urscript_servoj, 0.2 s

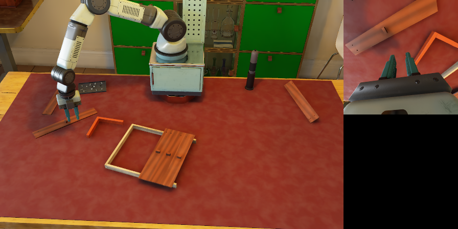R joints 68 58 20 92 -29 36 -55, 314 -458 82, 1 0 -100, -39 92 0, 28. Camera 1525 58 1129, -77 -4 -64, -5 100 -1
servoj([1.1796, 1.0038, 0.3553, 1.5996, -0.5141, 0.6335, -0.9597])
rq_move(180)

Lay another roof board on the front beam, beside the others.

servoj([1.2969, 1.0600, 0.4142, 1.5173, -0.5773, 0.6918, -1.2326])
